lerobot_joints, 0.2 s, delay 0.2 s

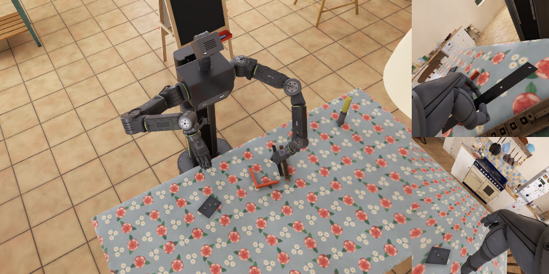R joints 126 63 -99 111 -94 81 -131, 505 -261 1196, 0 0 -100, 100 0 0, 81, tips 13 -10 103, 18 89 104, 3 89 105, -11 90 102, -24 88 86. L joints 86 35 -126 68 -29 57 70, 507 184 813, -2 -3 -100, 35 94 -4, 7, tips 14 -25 91, 15 -51 92, 6 -37 55, -8 -35 49, -18 -34 45. Torso joints 731. Base. Camera 1315 -608 2513, -55 25 -80, 49 87 -6
{"right_j1.pos": 126.2, "right_j2.pos": 62.8, "right_j3.pos": -99.2, "right_j4.pos": 111.2, "right_j5.pos": -93.9, "right_j6.pos": 80.9, "right_j7.pos": -131.3, "right_grip.pos": 100, "right_thumb_x.pos": 12.5, "right_thumb_y.pos": -10.3, "right_thumb_z.pos": 103.3, "right_index_x.pos": 17.8, "right_index_y.pos": 89.0, "right_index_z.pos": 104.3, "right_middle_x.pos": 3.3, "right_middle_y.pos": 89.5, "right_middle_z.pos": 105.3, "right_ring_x.pos": -10.6, "right_ring_y.pos": 89.9, "right_ring_z.pos": 102.2, "right_little_x.pos": -23.7, "right_little_y.pos": 87.8, "right_little_z.pos": 85.8, "left_j1.pos": 86.1, "left_j2.pos": 35.5, "left_j3.pos": -126.2, "left_j4.pos": 68.2, "left_j5.pos": -28.9, "left_j6.pos": 57.3, "left_j7.pos": 70.4, "left_grip.pos": 9, "left_thumb_x.pos": 13.9, "left_thumb_y.pos": -24.6, "left_thumb_z.pos": 90.5, "left_index_x.pos": 14.9, "left_index_y.pos": -51.5, "left_index_z.pos": 91.5, "left_middle_x.pos": 5.7, "left_middle_y.pos": -36.8, "left_middle_z.pos": 55.0, "left_ring_x.pos": -8.1, "left_ring_y.pos": -34.9, "left_ring_z.pos": 49.1, "left_little_x.pos": -17.8, "left_little_y.pos": -34.0, "left_little_z.pos": 44.8, "t1.pos": 731.3, "forward.pos": 0.0, "left.pos": 0.0, "turn_left.pos": 0.0}

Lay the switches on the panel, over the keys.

{"right_j1.pos": 126.2, "right_j2.pos": 62.8, "right_j3.pos": -99.2, "right_j4.pos": 111.2, "right_j5.pos": -93.9, "right_j6.pos": 80.9, "right_j7.pos": -131.3, "right_grip.pos": 100, "right_thumb_x.pos": 12.5, "right_thumb_y.pos": -10.3, "right_thumb_z.pos": 103.3, "right_index_x.pos": 17.8, "right_index_y.pos": 89.0, "right_index_z.pos": 104.3, "right_middle_x.pos": 3.3, "right_middle_y.pos": 89.5, "right_middle_z.pos": 105.3, "right_ring_x.pos": -10.6, "right_ring_y.pos": 89.9, "right_ring_z.pos": 102.2, "right_little_x.pos": -23.7, "right_little_y.pos": 87.8, "right_little_z.pos": 85.8, "left_j1.pos": 85.3, "left_j2.pos": 38.0, "left_j3.pos": -126.2, "left_j4.pos": 66.5, "left_j5.pos": -30.5, "left_j6.pos": 62.8, "left_j7.pos": 63.8, "left_grip.pos": 0, "left_thumb_x.pos": 14.4, "left_thumb_y.pos": -27.6, "left_thumb_z.pos": 88.5, "left_index_x.pos": 15.8, "left_index_y.pos": -48.1, "left_index_z.pos": 90.2, "left_middle_x.pos": 5.6, "left_middle_y.pos": -36.9, "left_middle_z.pos": 55.6, "left_ring_x.pos": -8.2, "left_ring_y.pos": -34.3, "left_ring_z.pos": 49.4, "left_little_x.pos": -17.6, "left_little_y.pos": -34.0, "left_little_z.pos": 44.8, "t1.pos": 731.3, "forward.pos": 0.0, "left.pos": 0.1, "turn_left.pos": 0.0}
